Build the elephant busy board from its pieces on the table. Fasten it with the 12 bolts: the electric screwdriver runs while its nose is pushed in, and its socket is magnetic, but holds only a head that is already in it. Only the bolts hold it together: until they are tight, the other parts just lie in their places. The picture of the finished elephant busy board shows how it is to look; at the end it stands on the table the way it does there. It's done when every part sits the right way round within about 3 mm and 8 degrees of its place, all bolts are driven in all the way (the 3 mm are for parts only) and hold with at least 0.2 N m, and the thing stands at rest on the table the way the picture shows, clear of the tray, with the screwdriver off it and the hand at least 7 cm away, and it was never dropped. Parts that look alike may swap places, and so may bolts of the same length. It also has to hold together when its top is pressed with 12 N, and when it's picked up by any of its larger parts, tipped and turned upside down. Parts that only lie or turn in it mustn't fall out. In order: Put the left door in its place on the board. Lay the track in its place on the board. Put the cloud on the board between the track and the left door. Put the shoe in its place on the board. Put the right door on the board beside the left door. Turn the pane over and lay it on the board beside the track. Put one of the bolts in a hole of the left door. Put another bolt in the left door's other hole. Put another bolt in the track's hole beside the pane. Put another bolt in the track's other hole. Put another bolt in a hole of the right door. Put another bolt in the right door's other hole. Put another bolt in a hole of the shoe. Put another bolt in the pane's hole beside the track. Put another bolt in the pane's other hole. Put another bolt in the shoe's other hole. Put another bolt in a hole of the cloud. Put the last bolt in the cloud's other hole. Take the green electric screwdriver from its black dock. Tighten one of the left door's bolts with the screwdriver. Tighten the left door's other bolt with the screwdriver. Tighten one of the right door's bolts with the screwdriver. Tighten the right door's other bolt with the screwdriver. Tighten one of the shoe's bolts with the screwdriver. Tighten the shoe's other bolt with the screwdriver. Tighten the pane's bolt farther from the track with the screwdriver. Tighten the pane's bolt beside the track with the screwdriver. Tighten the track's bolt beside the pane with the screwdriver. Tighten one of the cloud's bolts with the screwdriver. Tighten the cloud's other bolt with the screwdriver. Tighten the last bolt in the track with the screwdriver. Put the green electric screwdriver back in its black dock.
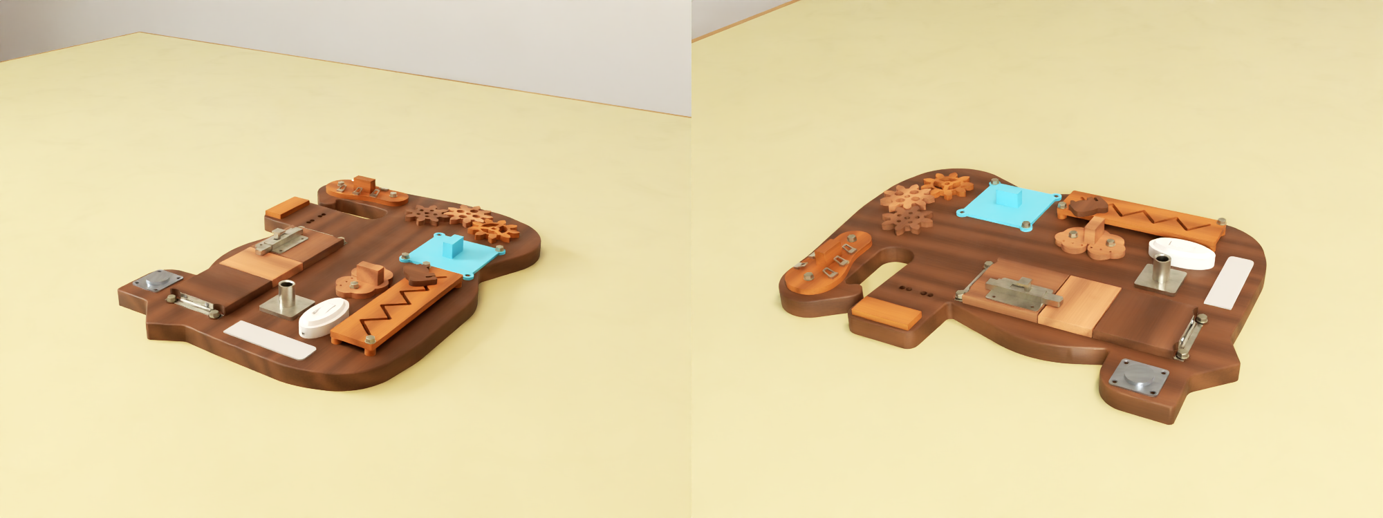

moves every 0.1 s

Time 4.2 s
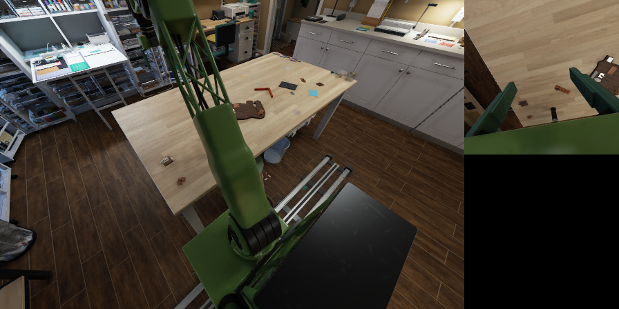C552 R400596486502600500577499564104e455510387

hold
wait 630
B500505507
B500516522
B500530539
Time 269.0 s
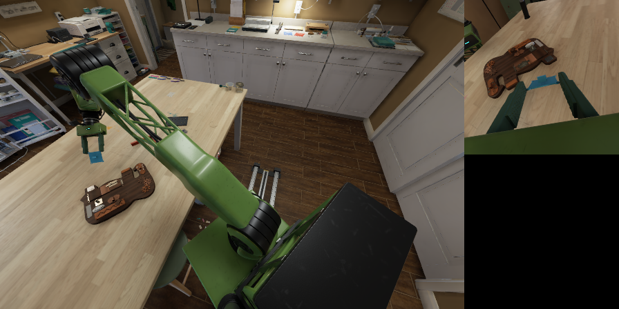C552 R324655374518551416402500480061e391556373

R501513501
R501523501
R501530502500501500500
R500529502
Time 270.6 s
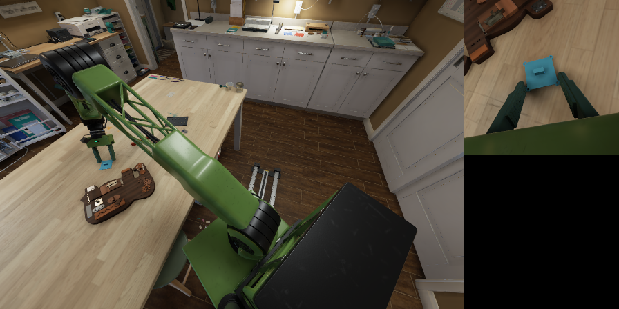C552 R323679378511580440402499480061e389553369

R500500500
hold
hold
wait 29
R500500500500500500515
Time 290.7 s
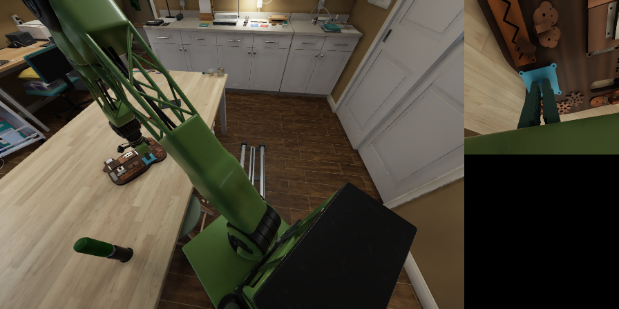C552 R383678382501600501428500570007e421508353

R500504500
R500505500
R500504500
hold
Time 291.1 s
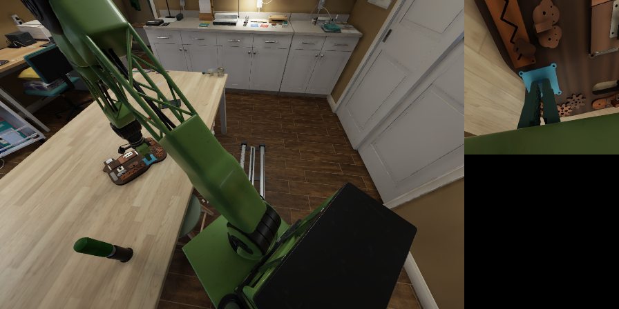C552 R383679382501600501428500570007e420509354

R500501500
hold
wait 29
R500500500500500500509
hold
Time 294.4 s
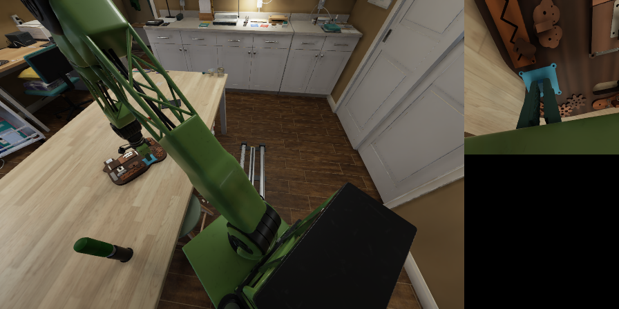C552 R383679382501600501428500570009e420510354

hold
hold
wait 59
R500496500
R500484500
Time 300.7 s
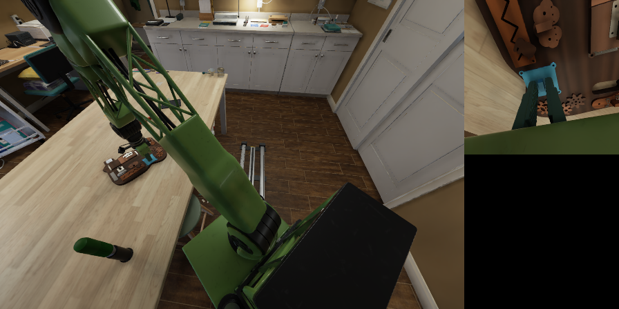C552 R383678382501600501428500570016e421509354

R501473502500499500500
R500472514502497498500
R499479528505495496524
R498491542507492494500
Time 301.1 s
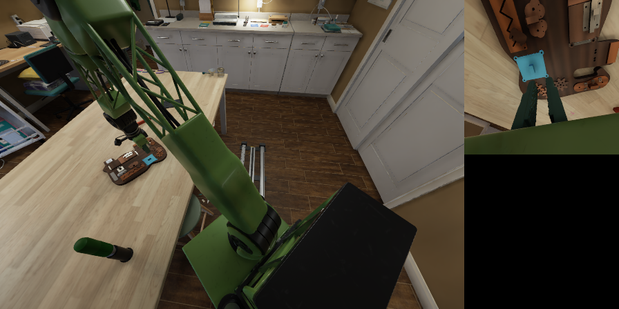C552 R383668390505600506425499566025e426504351

R498499550509490493500
R498504554510490493500
R498504554510490493500
R498503555511490494500
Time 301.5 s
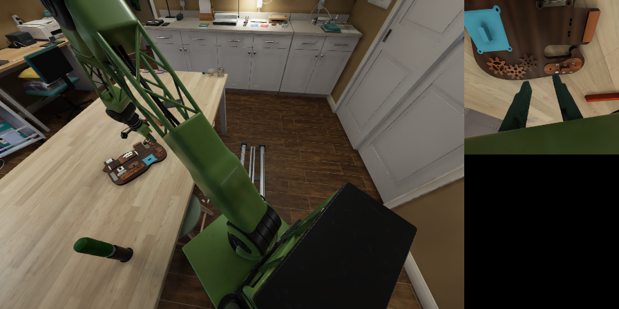C552 R382669413513597520416500554040e424509359

R497504555511489494500
R497503555512489494500
R497504555512490495500
R497503555512490496500
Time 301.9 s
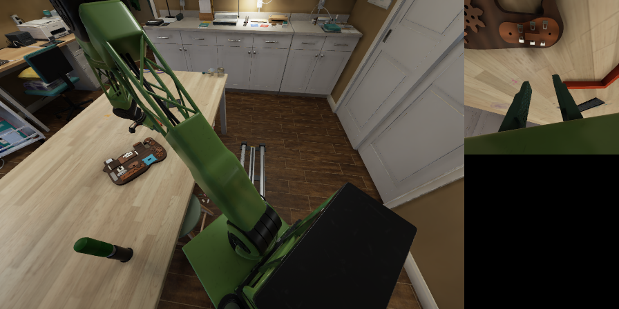C552 R381670433516592536409500542040e422516367

R496503555512489496500
R495503555512489496500
R495503555512489496500
R495502555513489497500
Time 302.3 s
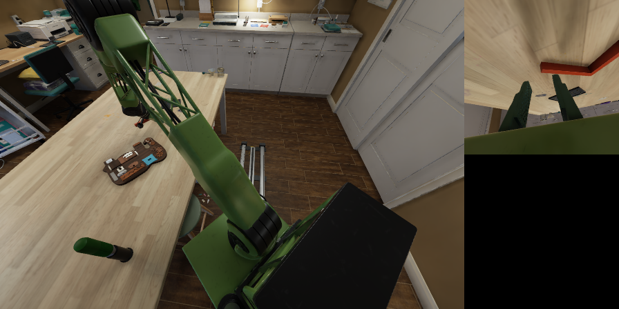C552 R380671457515584552404500527040e421524376

R495503554513489498500
R495503553512489499500
R495503553512489499500
R496503554513489499500
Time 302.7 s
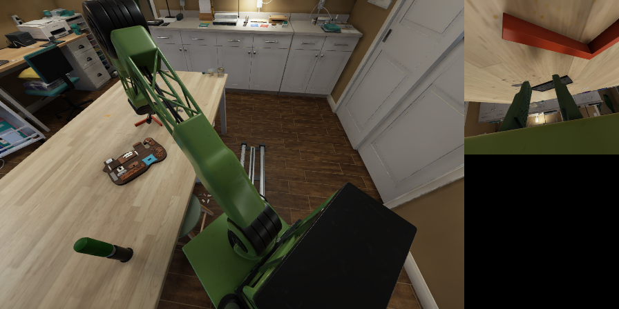C552 R378672482506572570400500510040e421532386

R495503554513489500500
R495503554513489500500
R495503553513489500500
R494502554512489501500
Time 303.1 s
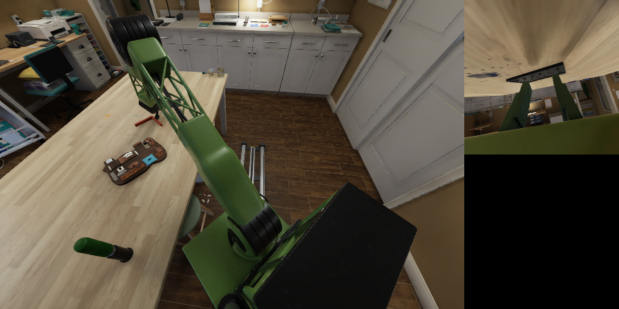C552 R376672505495558581400500494040e424542397

R495502553512489502500
R495502550512489502500
R495502545511490502500
R496501535508493502500
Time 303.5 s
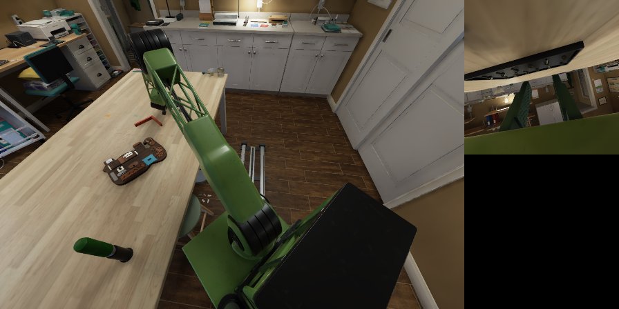C552 R374673523483546587402500481040e428554409

R498501523506495502500
R498501511
hold
hold
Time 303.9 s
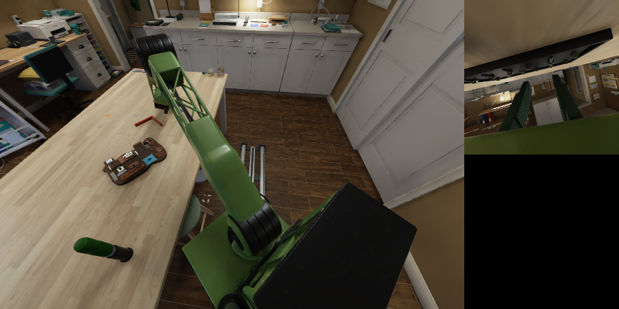C552 R374673530479541589403499477040e429558412

hold
hold
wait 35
R501501499500501500472
R502504498500504500500
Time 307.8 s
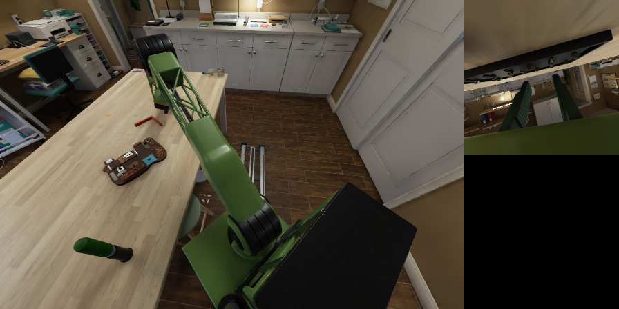C552 R374673529480541589402499478035e429558412

R502507497500506500500
R501508498
R501507499
R501507500
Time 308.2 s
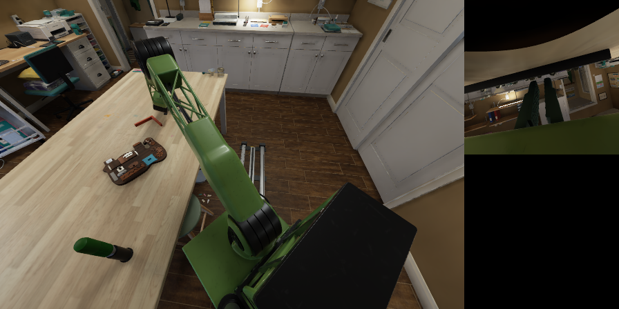C552 R374676529484541590402499483012e427560412

R500505500
R500502500
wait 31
R500501500
R499502500
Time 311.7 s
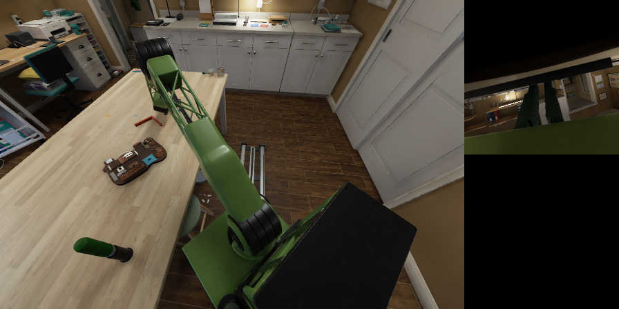C552 R374677529484541590402499483012e427561412

hold
hold
hold
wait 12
R500500500500500500488
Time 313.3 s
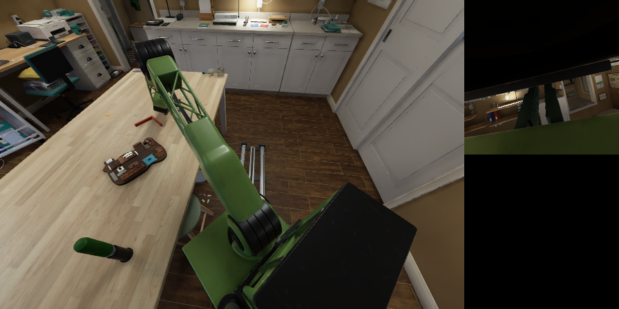C552 R374678529484541590402499483011e427561413

hold
hold
hold
hold
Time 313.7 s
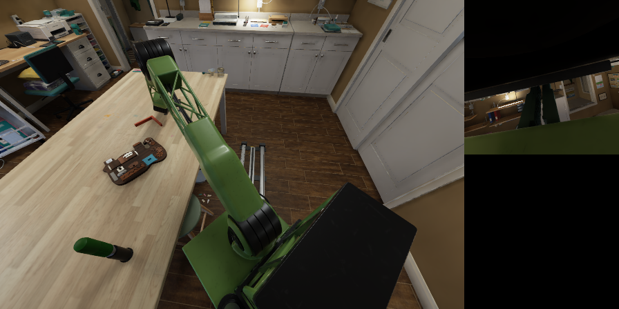C552 R374678529484541590402499483006e427561413

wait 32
R500496500
R500484500
R500475495498501500500
R499476481494504499500
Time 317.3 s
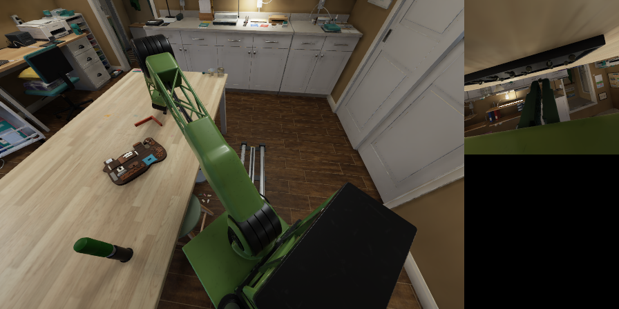C552 R374672528484542590401499483006e428557410

R497484468491507499500
R495494459488509498500
R494501455486510498500
R494503452486510499500
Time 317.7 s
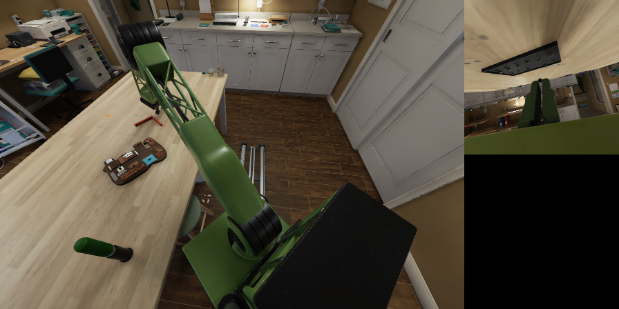C552 R372668512495555583400499495006e424546400

R495503452486510500500
R495503451485511500500
R495502449484511501500
R494502448484511501500
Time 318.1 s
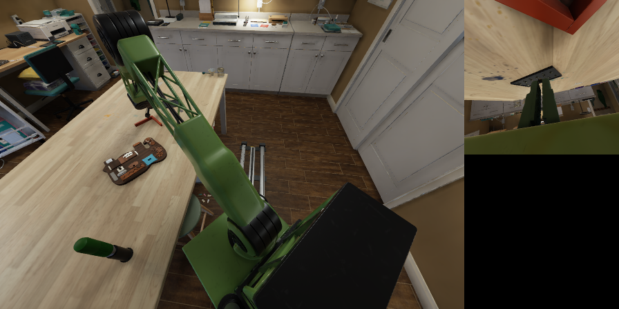C552 R370669492506571570401499510006e420538390

R494502448484511502500
R493505447484511502500
R494504446484511503500
R493502445484511504500
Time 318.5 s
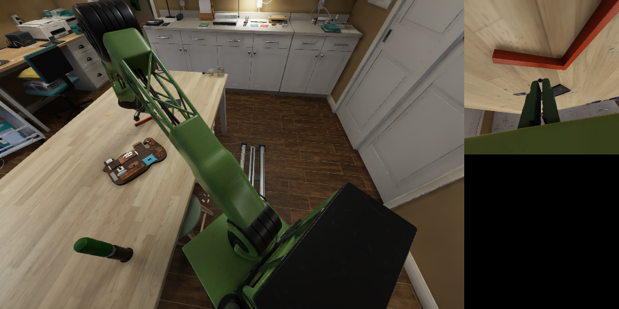C552 R367670470513585552403499526006e417532382

R493501445484511504500
R493501446485511505500
R493502447485511506500
R492502446485511506500
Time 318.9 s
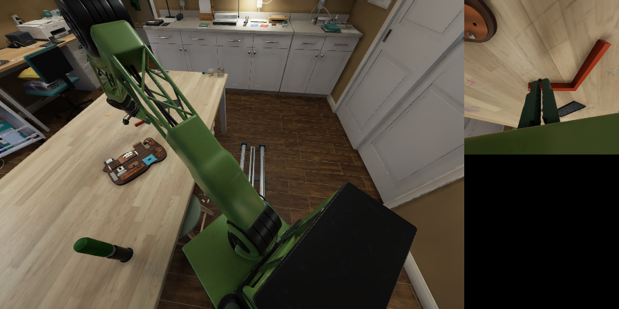C552 R364671448512594531409498541006e416527375

R492501445485511507500
R493501445485511507500
R493501447485511508500
R492501447486511509500
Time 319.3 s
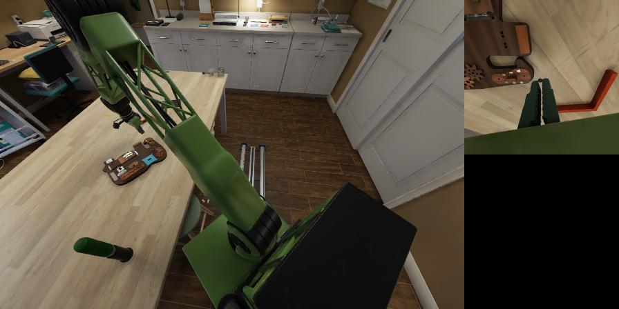C552 R361671425505599510417499555006e417522369

R492499447487511509500
R492500450488511509500
R493502455488510508500
R496505469492506506500
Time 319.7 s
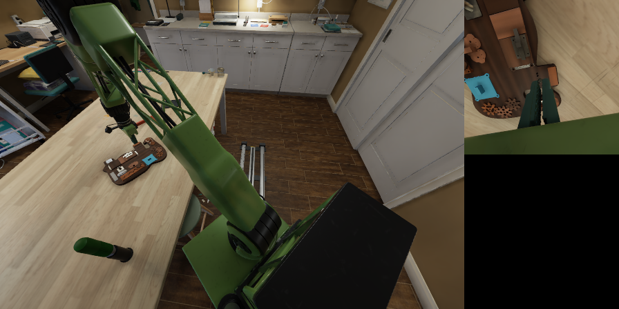C552 R358671404492599493427499568006e418517364

R498512484496503503500
R499511495
R500505499
hold
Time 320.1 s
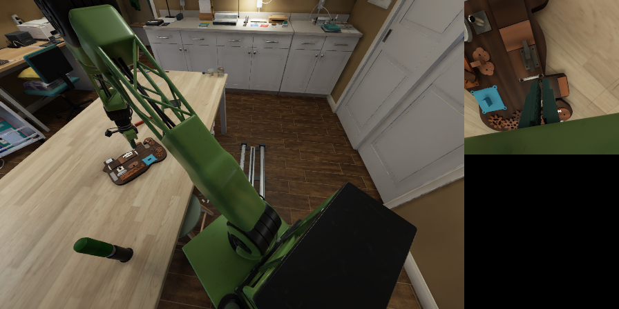C552 R357675400489599490428499570006e417518364

R500500500
hold
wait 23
R499502500500500501500
R499504499
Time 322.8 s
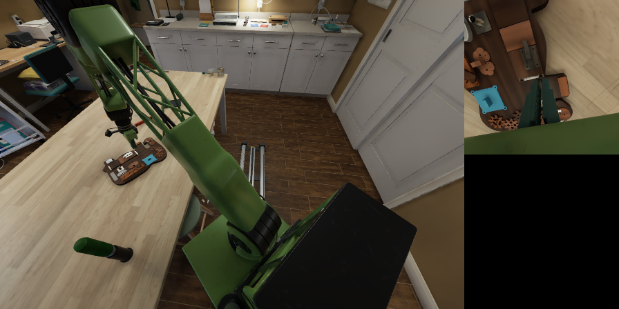C552 R357675400489599490428499570006e417518364

R500506500
R500505500
R500504500
R499503500
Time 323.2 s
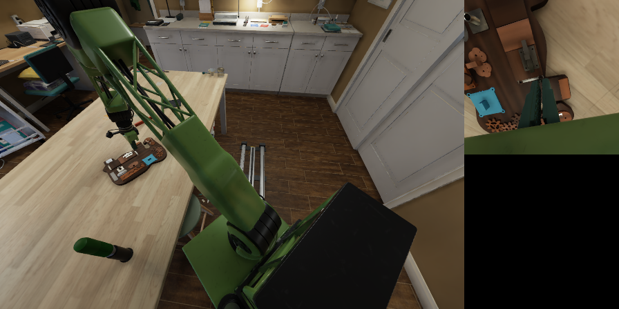C552 R357677400488599490428499570006e416519365

R499503500
hold
hold
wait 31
R501501500
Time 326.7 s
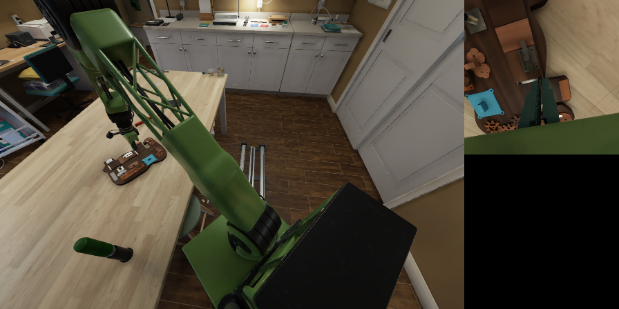C552 R357678400488599490428499570006e416520365

hold
R500501500
R500501500
hold
R500501500
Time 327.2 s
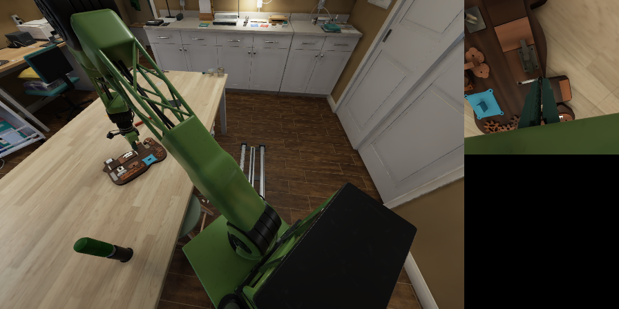C552 R357678400488599490428499570006e416520365

R500502500
R500503500
R500503500
R500502500
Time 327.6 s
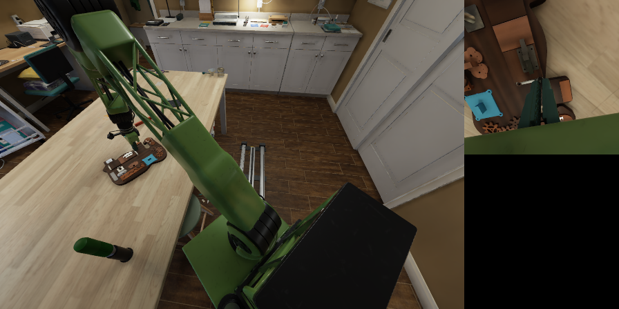C552 R357679400488599490428499570006e415521366

R500502500
hold
R500501500
R500501500
hold
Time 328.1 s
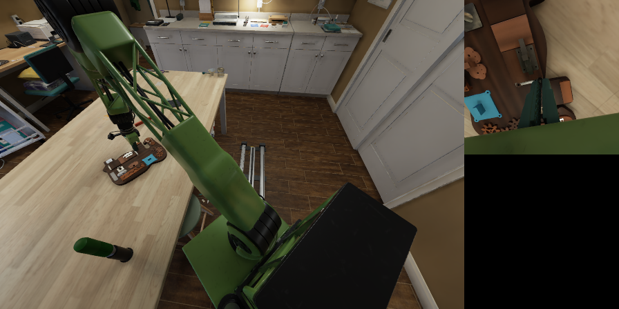C552 R357680400488599490428498570006e415521366

R500501500
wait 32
R500501500499500500514
R500501500499500500506
R500501500500500500500
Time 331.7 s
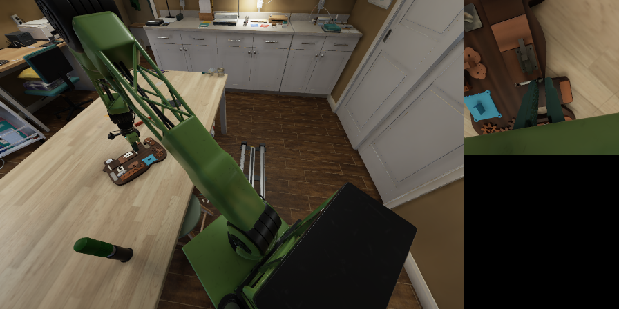C552 R357680400488599489428499570012e415521366

hold
hold
hold
hold
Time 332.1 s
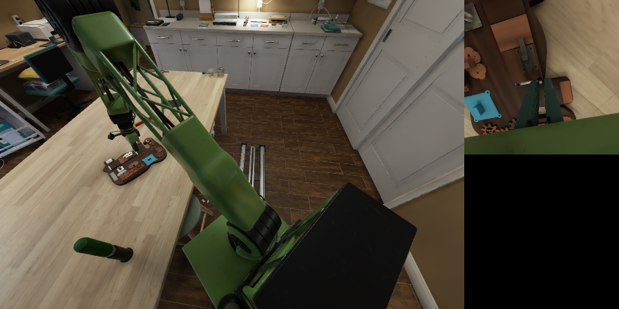C552 R357680400488599490428499570012e415521366

hold
hold
hold
hold
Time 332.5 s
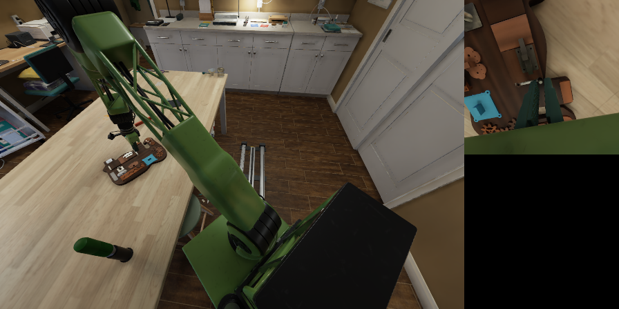C552 R357680400488599490428499570012e415521366

hold
hold
hold
hold
